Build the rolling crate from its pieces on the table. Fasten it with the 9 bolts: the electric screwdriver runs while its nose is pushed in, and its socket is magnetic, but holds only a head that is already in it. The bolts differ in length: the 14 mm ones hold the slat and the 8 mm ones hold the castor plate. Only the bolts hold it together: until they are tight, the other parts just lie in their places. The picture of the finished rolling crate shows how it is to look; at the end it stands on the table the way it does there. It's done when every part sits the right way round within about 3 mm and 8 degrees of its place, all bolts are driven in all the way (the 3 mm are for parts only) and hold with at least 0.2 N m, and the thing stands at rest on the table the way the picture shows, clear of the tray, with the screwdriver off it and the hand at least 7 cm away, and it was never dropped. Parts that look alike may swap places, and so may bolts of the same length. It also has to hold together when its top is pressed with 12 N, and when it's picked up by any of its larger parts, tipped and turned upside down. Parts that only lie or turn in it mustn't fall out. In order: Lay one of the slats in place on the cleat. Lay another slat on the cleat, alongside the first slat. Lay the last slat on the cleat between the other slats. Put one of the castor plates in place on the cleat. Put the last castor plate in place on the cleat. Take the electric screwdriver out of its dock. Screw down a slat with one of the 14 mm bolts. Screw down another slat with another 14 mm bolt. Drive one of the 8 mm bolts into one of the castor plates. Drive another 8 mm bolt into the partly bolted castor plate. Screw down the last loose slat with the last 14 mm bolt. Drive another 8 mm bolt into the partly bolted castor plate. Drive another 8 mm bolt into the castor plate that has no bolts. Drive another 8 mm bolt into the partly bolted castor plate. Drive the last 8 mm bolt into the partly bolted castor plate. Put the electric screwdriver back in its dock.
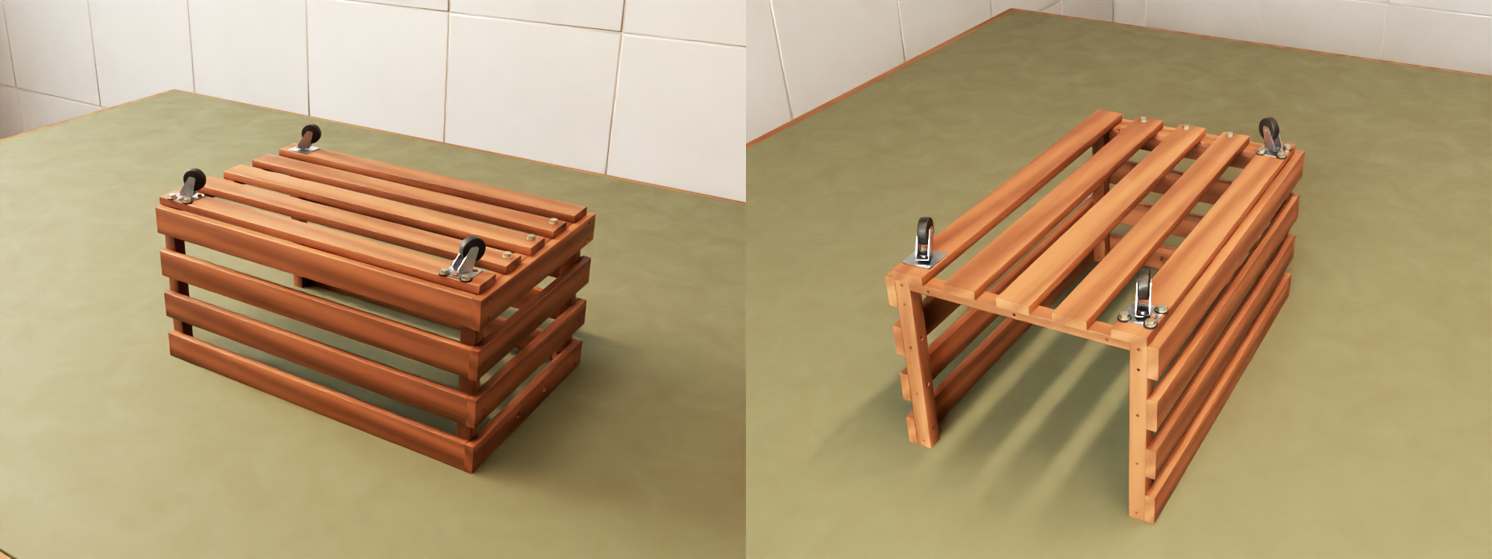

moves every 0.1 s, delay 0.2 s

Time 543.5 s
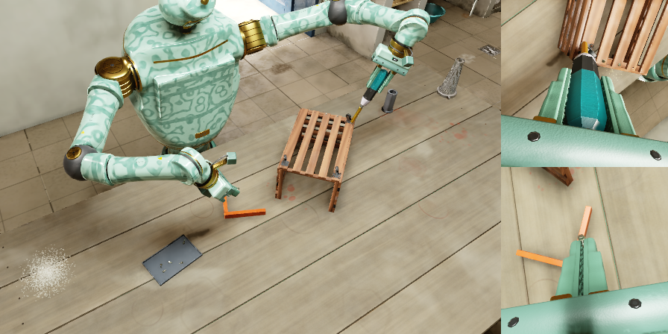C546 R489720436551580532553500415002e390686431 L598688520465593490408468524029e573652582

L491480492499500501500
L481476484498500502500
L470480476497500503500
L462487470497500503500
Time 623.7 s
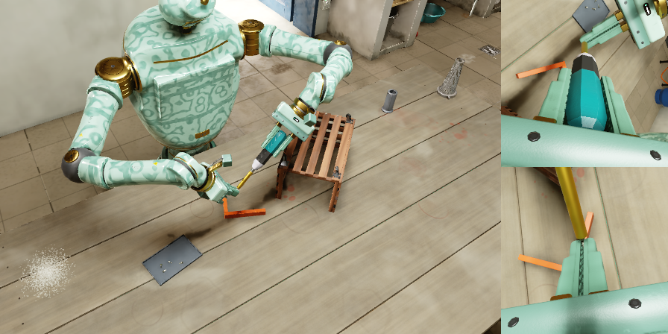C546 R489719436555576535553500415002e388689432 L511693450439570462421449534029e568670538

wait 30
L500499501
L501498502
L502496502
L502496503
L502496503
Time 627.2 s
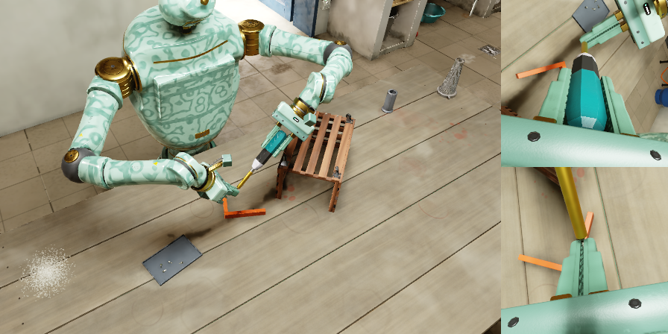C546 R489719436556576535553500415002e388689432 L511693450439570462421449534029e569670538

hold
L501498501
hold
hold
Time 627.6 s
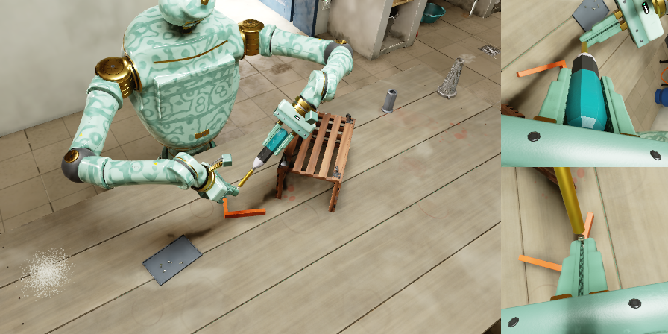C546 R489719436556575535553500415002e388689432 L512692451439570462421449534029e569669539

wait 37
L499500500
L498501500
L498501500
L498500500
hold
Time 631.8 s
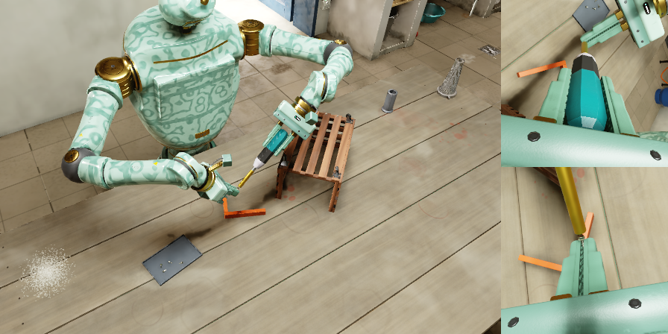C546 R489719436556575535553500415002e388689432 L512692451439570462421449534029e569670539

L499500500
hold
L498499501
L498499501
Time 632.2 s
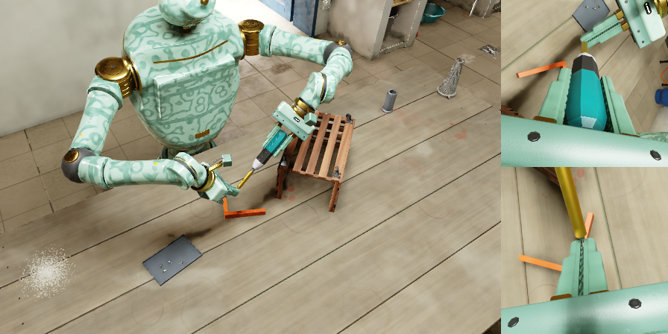C546 R489719436556575535553500415002e388689432 L511693450439570462421449534029e569670538

L498500500
R500499501
hold
hold
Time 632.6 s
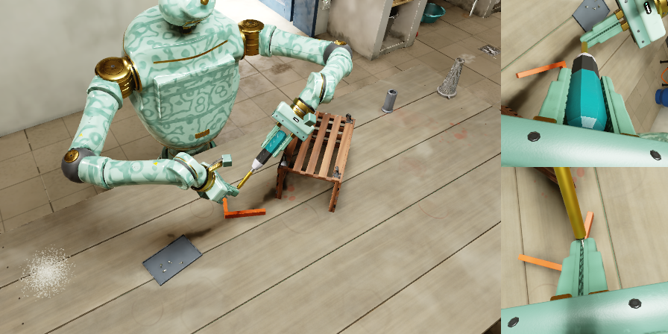C546 R489720436555576535553500415002e388689432 L511693450439570462421449534029e569670538

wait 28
L498500501
L499501502
L499502502
L500501501
hold
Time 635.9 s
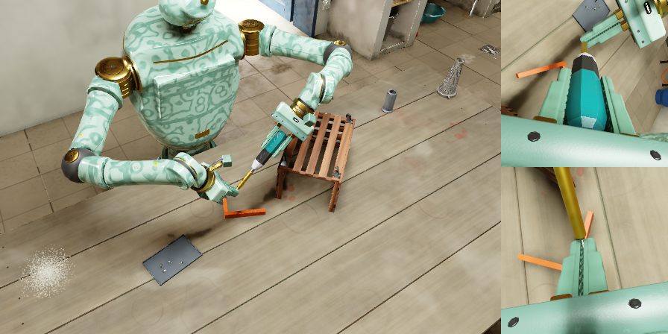C546 R488720436555576535553501415002e388689432 L511693451439570462421449534029e569670538

L498501500
L496502499
L495503498
L494503498
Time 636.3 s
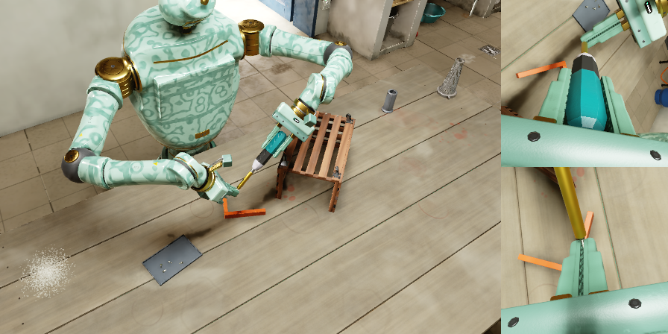C546 R489720436555576535553501415002e388689432 L511694451439569462421449534029e569671539

hold
hold
L498500500
L500499501
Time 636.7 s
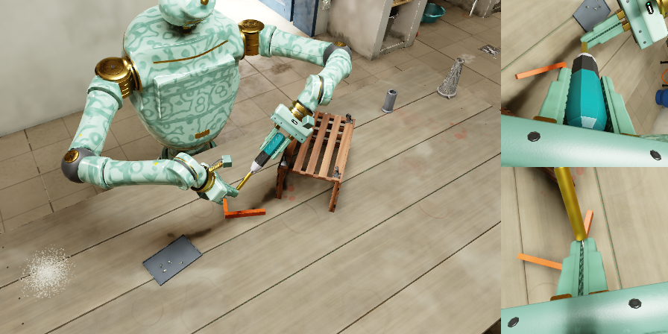C546 R488720436555576534553501415001e388689432 L510695450439570462421449534029e568671538

L500498501
L499499501
hold
hold
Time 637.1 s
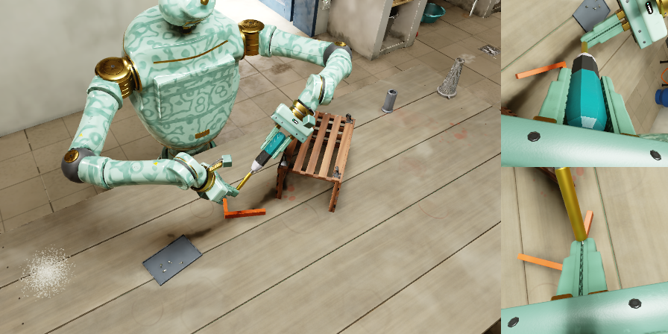C546 R488720436555576534553500415001e388689432 L511694450439570462421449534029e568671538

hold
hold
hold
hold
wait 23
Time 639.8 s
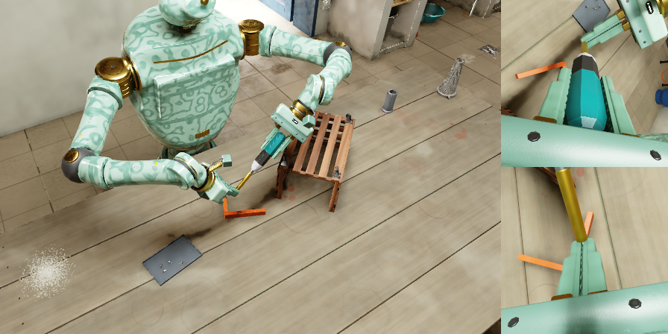C546 R489720436555576535553500415001e388689432 L511694450439570462421449534029e568671538

hold
hold
hold
hold
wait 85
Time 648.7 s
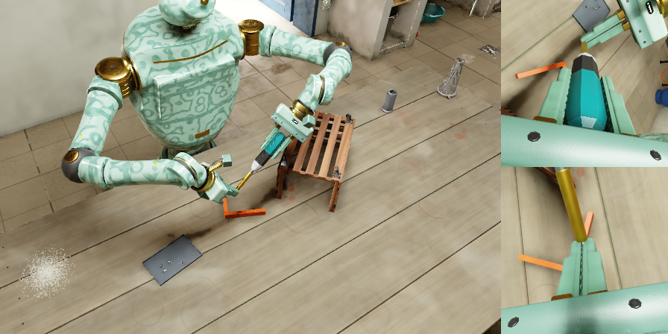C546 R489720436555576535553500415000e388689432 L511694450439570462421449534029e568671538

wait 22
R500499501500500499514
R500499501500500499510
R500500501500500500500
R500500501500500500497
hold
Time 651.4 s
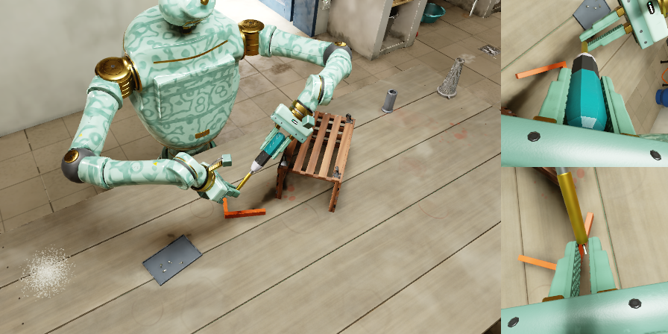C546 R489719436556575535553500415011e388689432 L510695450439570462421449534029e568671538

hold
R499500500500500500495
hold
R499499500 L500498501
R495497498 L503494504
R490495495501502501500 L507490508500500500500
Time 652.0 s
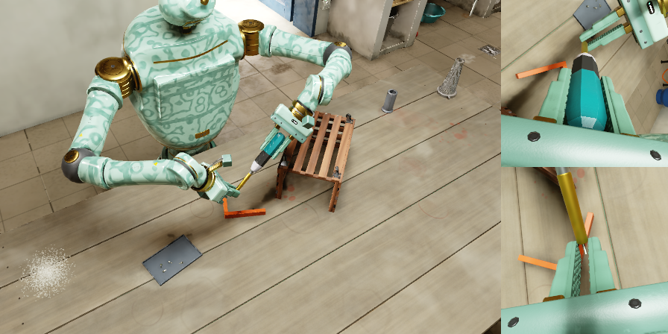C546 R489720436556575535553500415010e388689432 L510695450439570462421449534029e568671538

R483498489505511507500 L515484519502500497500
R480501487511520513509 L519480528504500493500
R481506487515528517500 L522478537505500491500
R483510487517532520500 L524479542507500490500
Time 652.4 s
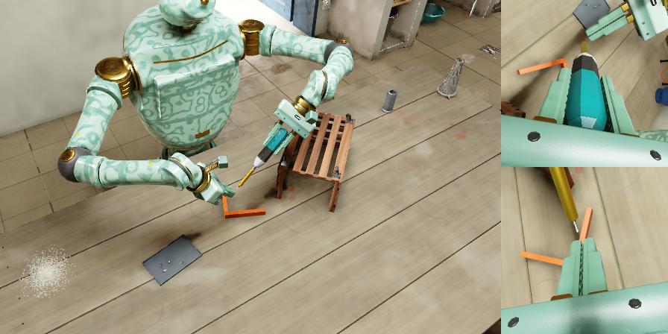C546 R485719434555576534547505412001e385688432 L513691454440571463420450533029e570669541

R484512487517535521500 L525480545507500489500
R484512487516537520500 L524480545507500489500
R484512487515538519500 L523479546508500489500
R484512488515538519500 L524479546508500488500
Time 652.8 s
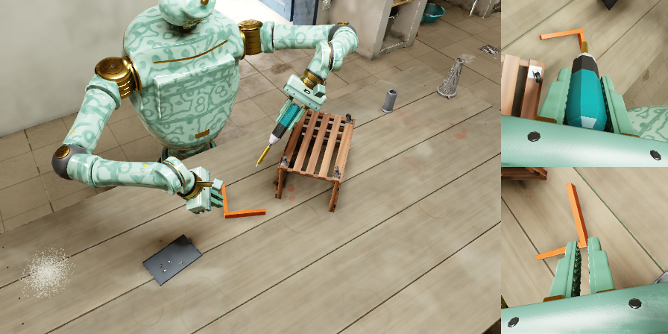C546 R477723428547583530499534406010e383686432 L523683470451582469413459529029e573659552

R484512489514538518500 L524482547508500488500
R484512489512539518500 L525486548508500488500
R483511489511540517500 L525491549508500488500e498488534
R483511488510541516500 L526495551508500488500
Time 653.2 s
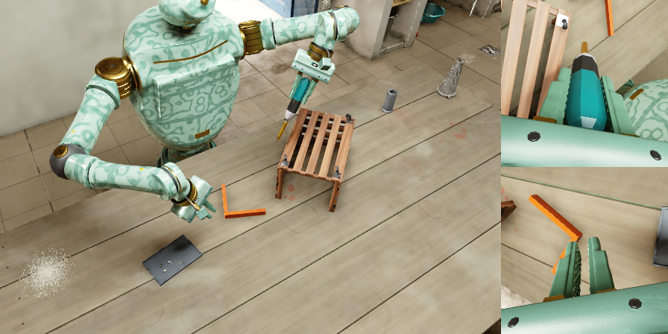C546 R471728423539589524441544433010e381686433 L534675489466592479408472525029e573652565

R483511487509541515500 L526499551508501489500
R483511487508541515504 L527502550508500489500
R483512488507541515500 L526504547507500489500
R483512488506542514497 L523505545507500489500
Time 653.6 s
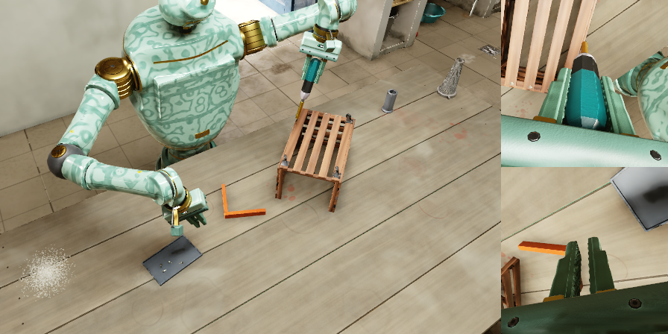C546 R463733418530594518407533486010e380686433 L545673510482598489404485524029e572649580

R484512488505542513500 L518512536506500491500
R484512487504543512500 L512517525505500494500
R484512487503543511500 L506517513
R484511487502544511500 L502512504
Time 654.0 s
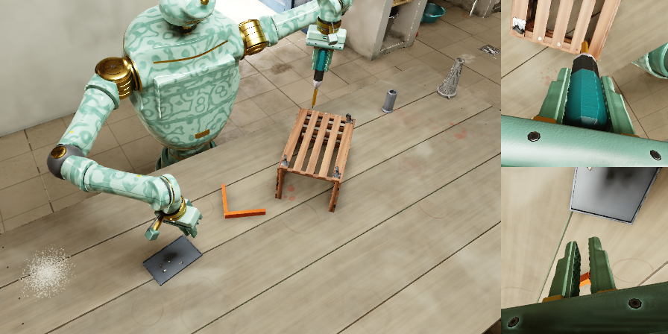C546 R456738412520597512412512546011e379687433 L555676528497600498403498523029e571652593

R484511488501543510500 L499506501
R484512488500544510500
R484511487499542509504
R485511488498539507500
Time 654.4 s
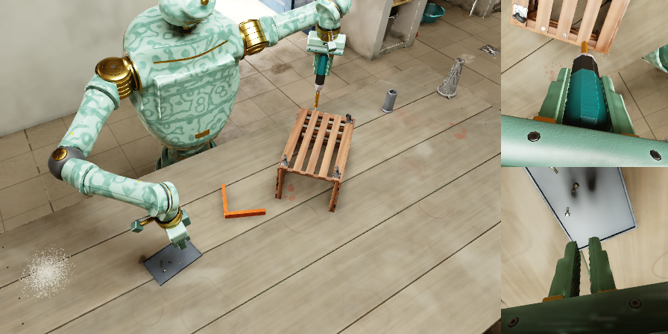C546 R450743407510599506457499590011e379689434 L556682531500600501403499523029e571655596

R489517491498529505500
R493523494498518503497
R497521498499508502500
R499514500
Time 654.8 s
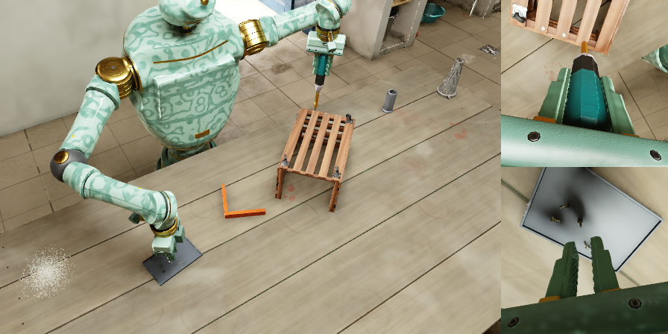C546 R444749402501600501510499599015e379692434 L556682531500600501403499523029e571656596

R500507501
hold
hold
hold
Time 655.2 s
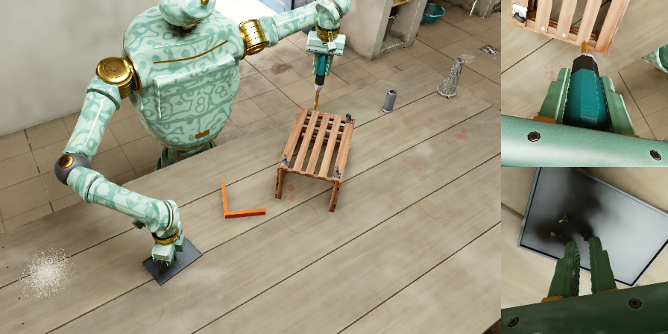C546 R444756401499600500518500598012e380696435 L556682531500600501403499523029e571656596

hold
hold
hold
hold
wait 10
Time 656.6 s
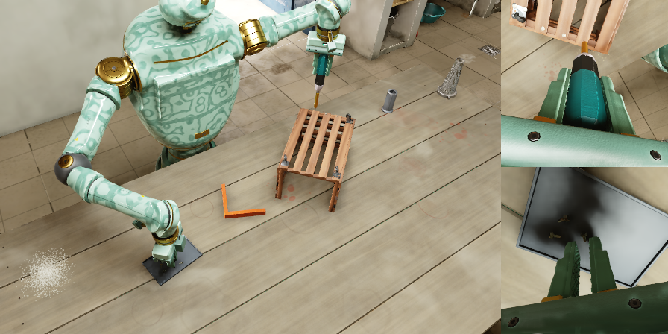C546 R444756402499600500517500598012e380696435 L556682531500600501403499523029e571655596

hold
hold
hold
hold
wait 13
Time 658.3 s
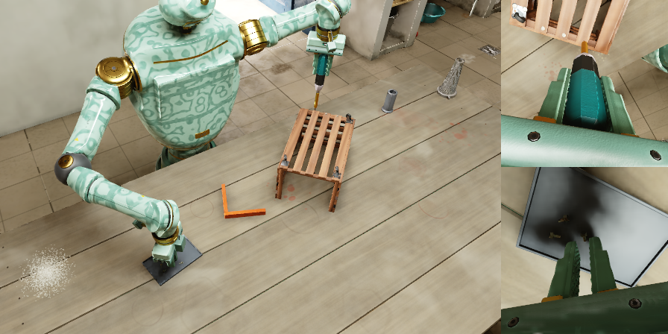C546 R444756402499600500517500598012e380696435 L556682531500600501403499523029e571655596

hold
hold
hold
hold
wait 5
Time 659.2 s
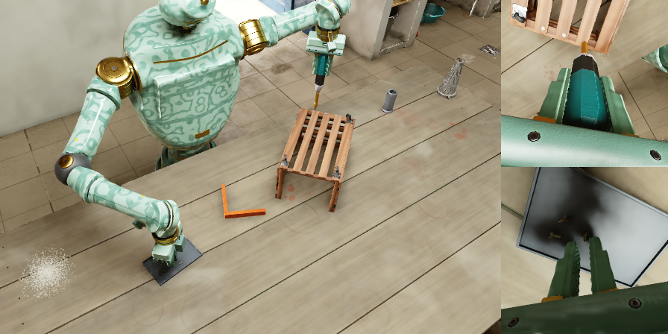C546 R444756402499600500517500598012e380696435 L556682531500600501403499523029e571655596

hold
hold
hold
hold
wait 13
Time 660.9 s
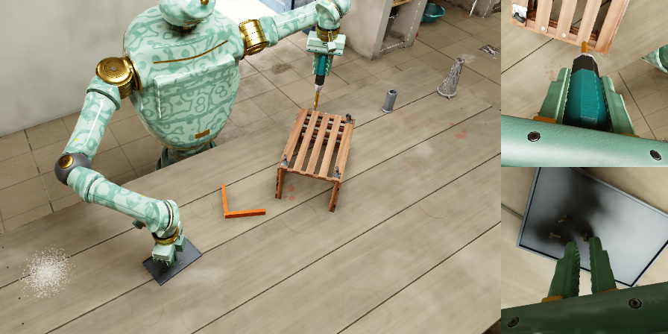C546 R444756402499600500517500598012e380696435 L556682531500600501403499523029e571655596

hold
hold
hold
hold
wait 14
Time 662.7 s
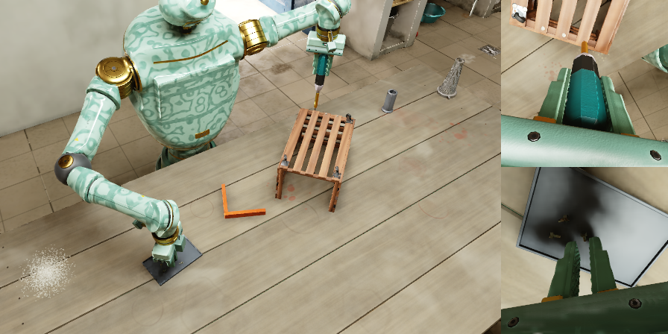C546 R444756402499600500517500598012e380696435 L556682531500600501403499523029e571655596

hold
hold
hold
hold
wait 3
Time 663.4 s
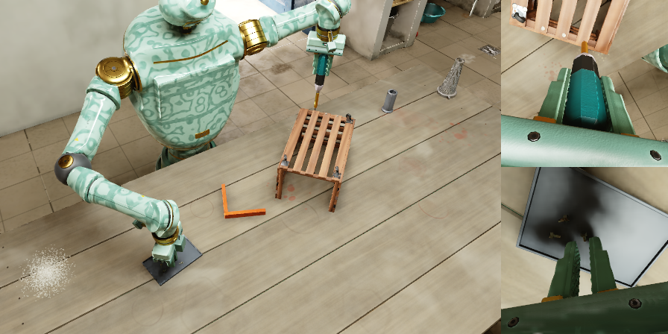C546 R444756402499600500517500598012e380696435 L556682531500600501403499523029e571655596

hold
hold
hold
hold
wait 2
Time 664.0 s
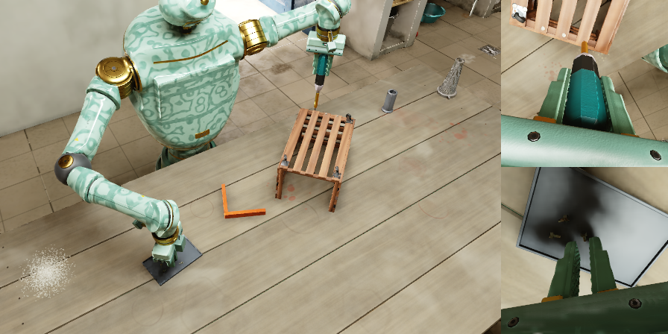C546 R444756402499600500517500598012e380696435 L556682531500600501403499523029e571655596

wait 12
R500501500500502500503 L500499501
R501503501500504500500 L500500501
R501506501500504499495 L500501502
R501506501500503499500 L500501501
R500504501 L500501501
R500502500 L500502500
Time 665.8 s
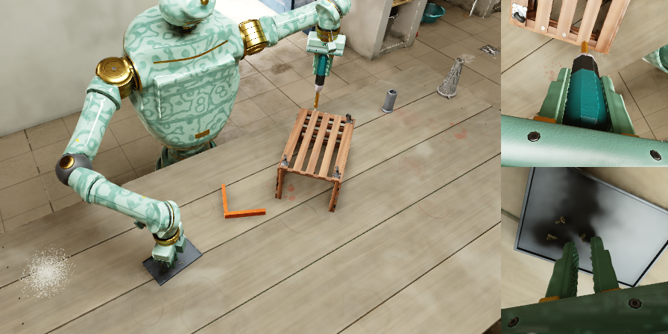C546 R444758402499600500521500598013e381697435 L556683532500600501403499523029e571656596

L499502500
L499502500
L499502500
hold
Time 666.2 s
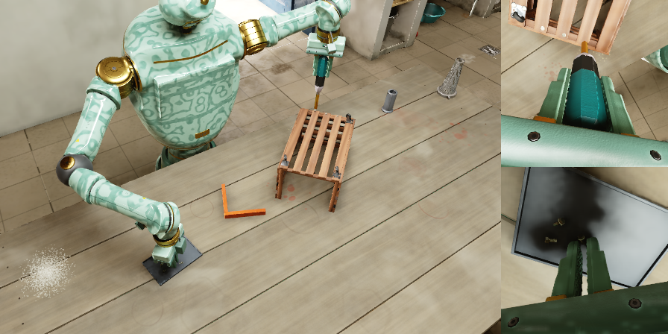C546 R444758402500600500523500597007e381697436 L556684532500600501403499523029e571657597

L499501501
L499501501
hold
hold
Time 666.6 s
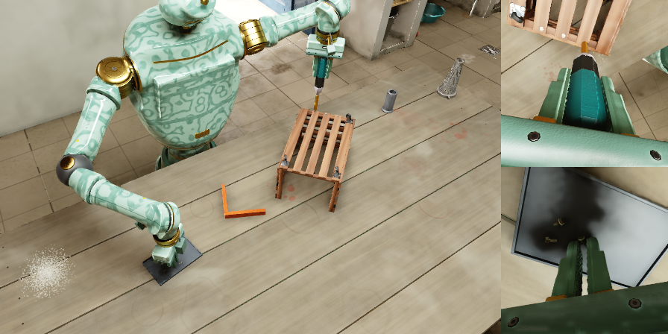C546 R444758402500600500523500597007e381697436 L556685532500600501403500523029e571657597

L499499500
hold
hold
hold
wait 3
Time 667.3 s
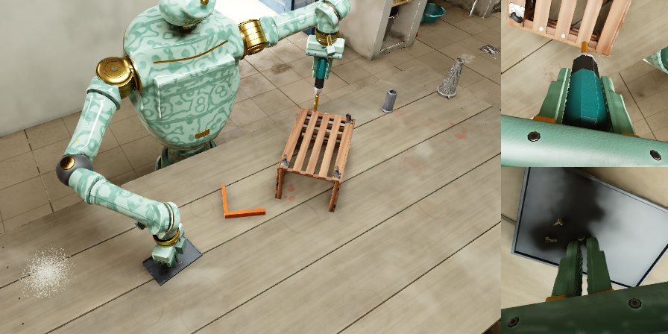C546 R444758402500600500523500597007e381697436 L556686532500600500403500523029e571658597

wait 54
R499500501 L500499500
hold
L500500500
R500501501500500500493 L500502500
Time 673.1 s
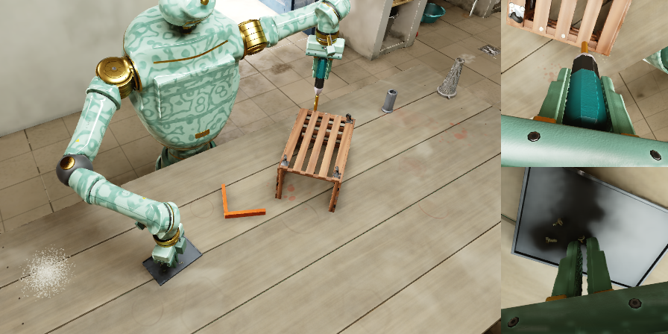C546 R444758402500600500523500597007e380697436 L556686532500600501403500523029e571658597

L499503501
L499503501
L499505500
L500505500
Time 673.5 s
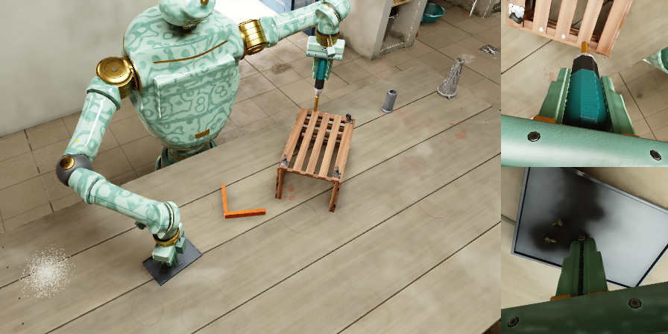C546 R444758402500600500523500597002e380697436 L556686532500600501403500523029e571658597

L500504500
R500500500 L500504501
R500494500 L500504501500500500500
R501487501500497500500
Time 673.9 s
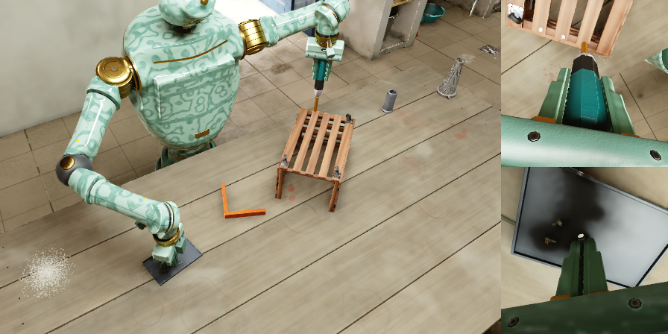C546 R444758402500600500523500597002e381697436 L556687532500600501403500523029e571658597

R505479505500486498500
R510475509502473496500
R514478512502462494500
R517483514502457493500
